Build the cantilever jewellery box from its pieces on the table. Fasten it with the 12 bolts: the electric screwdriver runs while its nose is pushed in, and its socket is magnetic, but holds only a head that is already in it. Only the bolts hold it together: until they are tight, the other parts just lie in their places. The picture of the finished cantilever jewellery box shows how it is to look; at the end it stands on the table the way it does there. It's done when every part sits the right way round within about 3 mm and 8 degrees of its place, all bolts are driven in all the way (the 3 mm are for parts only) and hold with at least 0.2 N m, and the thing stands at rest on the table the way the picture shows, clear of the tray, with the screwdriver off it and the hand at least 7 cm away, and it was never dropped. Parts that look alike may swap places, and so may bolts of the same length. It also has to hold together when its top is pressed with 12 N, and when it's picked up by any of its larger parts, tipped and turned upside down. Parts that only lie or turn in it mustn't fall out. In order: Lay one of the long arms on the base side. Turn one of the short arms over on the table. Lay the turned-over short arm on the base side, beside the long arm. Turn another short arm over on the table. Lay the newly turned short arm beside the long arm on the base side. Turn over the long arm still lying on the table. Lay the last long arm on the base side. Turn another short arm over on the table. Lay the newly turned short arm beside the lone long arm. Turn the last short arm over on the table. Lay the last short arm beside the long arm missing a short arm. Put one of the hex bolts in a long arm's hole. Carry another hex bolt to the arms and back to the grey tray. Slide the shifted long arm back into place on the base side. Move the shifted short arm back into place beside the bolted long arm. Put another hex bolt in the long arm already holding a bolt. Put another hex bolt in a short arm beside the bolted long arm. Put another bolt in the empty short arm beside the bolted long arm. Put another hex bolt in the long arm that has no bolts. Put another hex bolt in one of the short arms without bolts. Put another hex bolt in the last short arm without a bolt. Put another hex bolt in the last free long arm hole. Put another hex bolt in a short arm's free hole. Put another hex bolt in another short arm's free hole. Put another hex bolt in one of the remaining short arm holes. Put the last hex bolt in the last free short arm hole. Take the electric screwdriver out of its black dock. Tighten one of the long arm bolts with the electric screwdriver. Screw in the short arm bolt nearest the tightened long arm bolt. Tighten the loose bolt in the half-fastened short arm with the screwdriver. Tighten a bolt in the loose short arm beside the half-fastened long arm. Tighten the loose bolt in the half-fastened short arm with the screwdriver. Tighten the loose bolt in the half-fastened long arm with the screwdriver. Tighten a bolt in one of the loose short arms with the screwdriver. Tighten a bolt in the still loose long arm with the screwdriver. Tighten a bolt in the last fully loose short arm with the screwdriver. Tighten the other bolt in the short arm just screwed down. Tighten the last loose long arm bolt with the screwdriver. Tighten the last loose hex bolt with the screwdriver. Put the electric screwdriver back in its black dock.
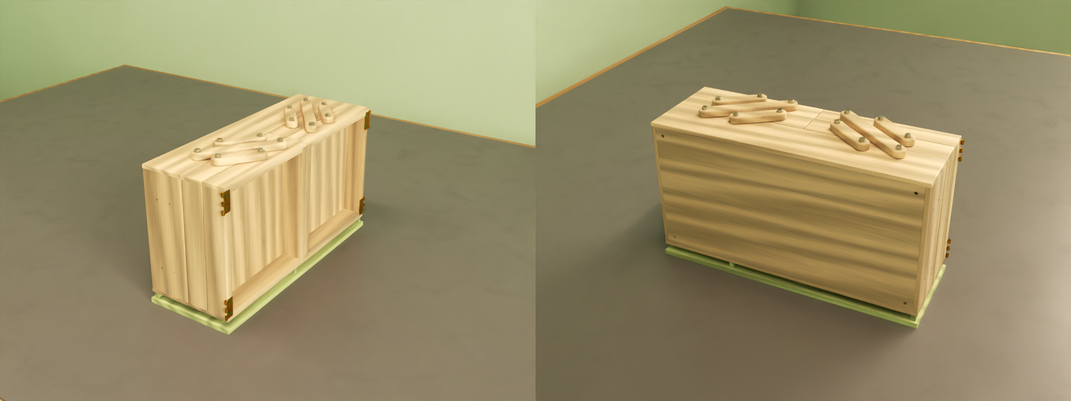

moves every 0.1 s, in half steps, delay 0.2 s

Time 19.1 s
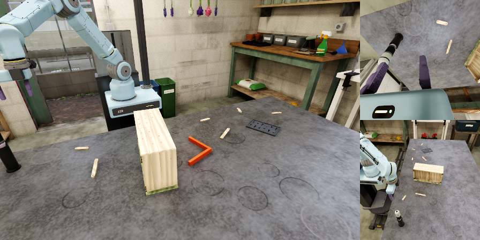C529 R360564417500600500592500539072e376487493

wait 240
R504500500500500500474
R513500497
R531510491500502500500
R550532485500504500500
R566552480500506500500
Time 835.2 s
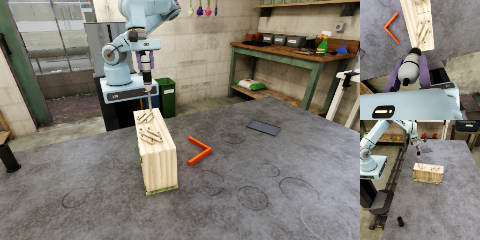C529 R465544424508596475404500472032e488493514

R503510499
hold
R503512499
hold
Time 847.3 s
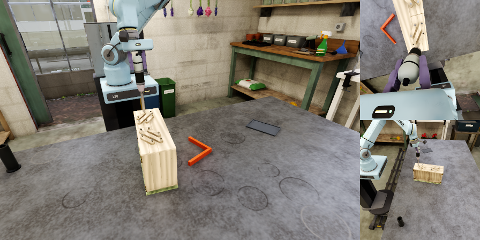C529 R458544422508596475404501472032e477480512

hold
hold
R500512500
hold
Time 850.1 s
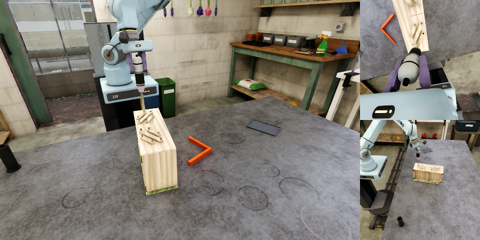C529 R458545422508596475404501472032e477481511

hold
R502512501
hold
hold
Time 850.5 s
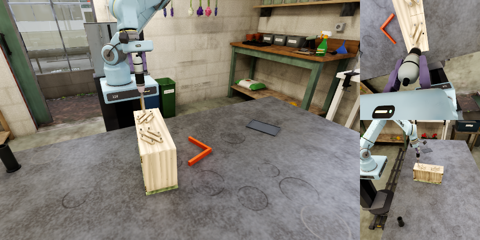C529 R458545422508596475404501472032e477481511

hold
hold
hold
hold
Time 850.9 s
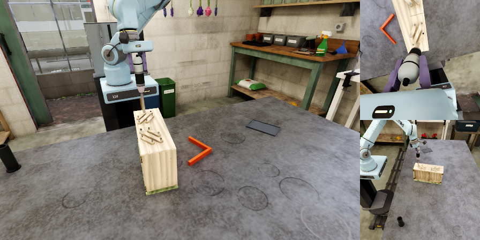C529 R458545422508596475404500472032e478481512

hold
hold
Re470468498
hold
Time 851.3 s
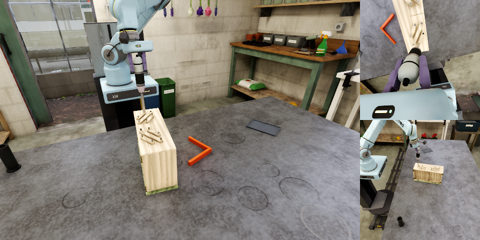C529 R458545422508596475404500472032e478481512

hold
hold
hold
hold
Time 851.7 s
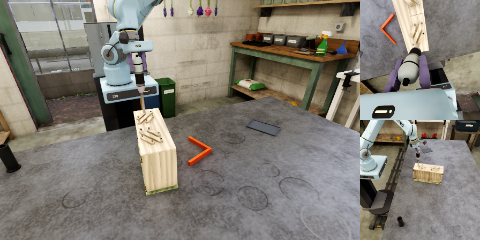C529 R459545422508596475404500472032e473476512

hold
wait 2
R502500501
R502488501
R500480500
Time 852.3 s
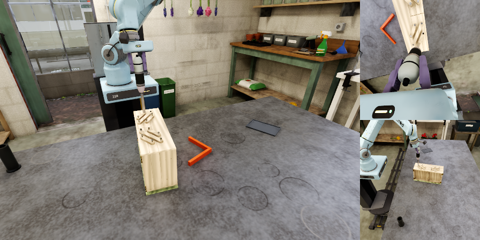C529 R459545422508596475404500472032e473476512

R497472496
R491476478
R484490456
R483500453
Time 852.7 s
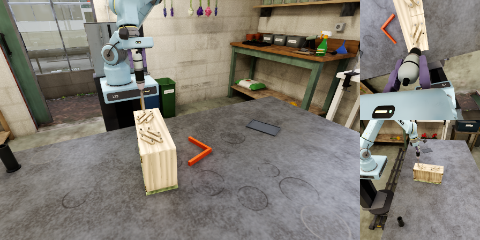C529 R458540421507597475404500472032e472475511

R484500465
R491498478
R495498484
R497498492
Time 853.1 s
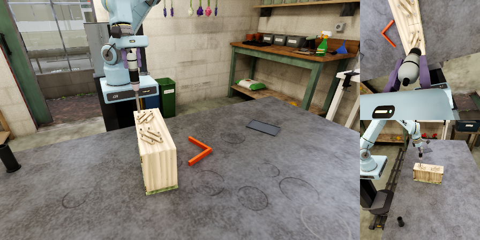C529 R455540412507597475404500472032e470477503

hold
hold
hold
hold
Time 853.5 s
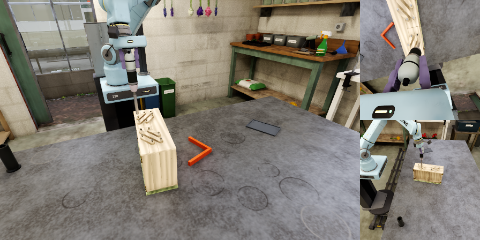C529 R455540411507597475404500472032e470477502

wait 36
R500502500
R500506500
R500506500
R499504502
R499504502
R500506500
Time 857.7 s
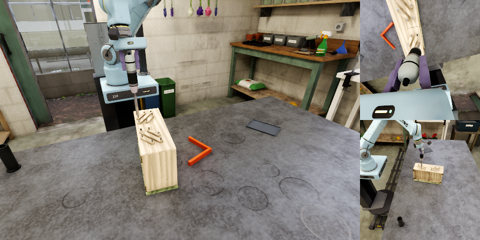C529 R455542411507597475404500472032e470478501

R500506500
R500506500
R500508500
R500508500
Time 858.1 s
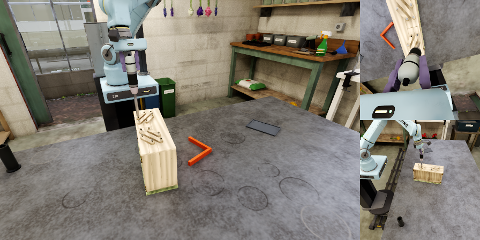C529 R454542411508596475404500472032e470478501

R500508500
R500508500
R500510500
hold
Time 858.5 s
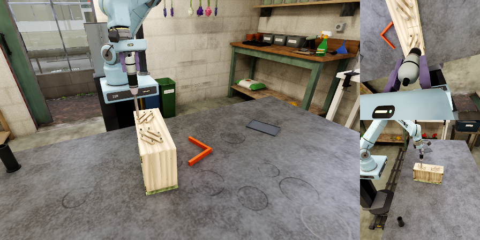C529 R454543411508596475404501472032e470478501

hold
R500508500
R500510500
hold
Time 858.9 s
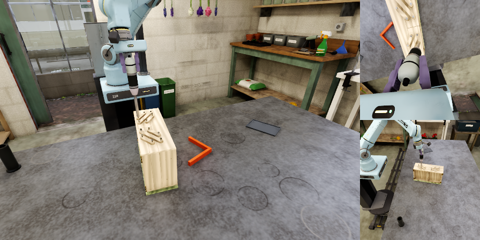C529 R454543411508596475404501472032e470478501

hold
R500510500
hold
hold
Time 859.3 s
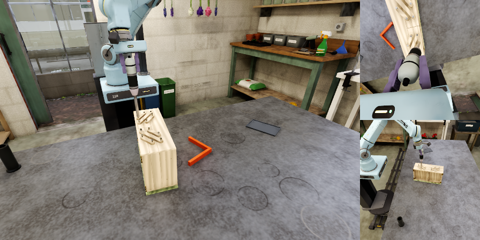C529 R454544411508596475404501472032e470478501

R501510498
hold
hold
R500510500
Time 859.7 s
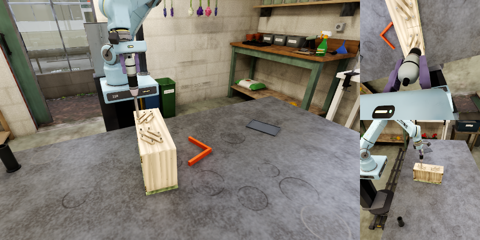C529 R454544411508596475404501472032e470478501

hold
hold
hold
R501512498
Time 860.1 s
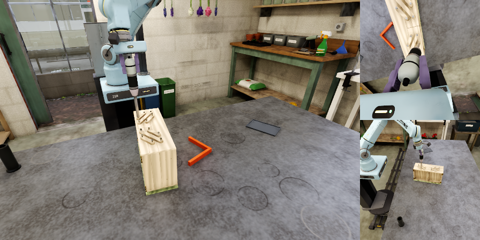C529 R454544411508596475404501472032e470478501

hold
hold
R502510501
hold
